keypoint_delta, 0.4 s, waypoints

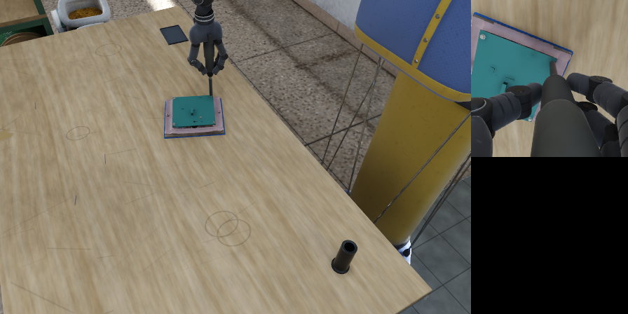R -88 766 1092, 2 100 -1, 92 -2 40, 18, tips 0 -17 176, 15 28 177, -15 19 177. Base. Camera 1696, 1 75 66, 100 -1 0

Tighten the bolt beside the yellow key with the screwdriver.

R502500501514501505487501494t500518492i500489497m500483494 B500500500
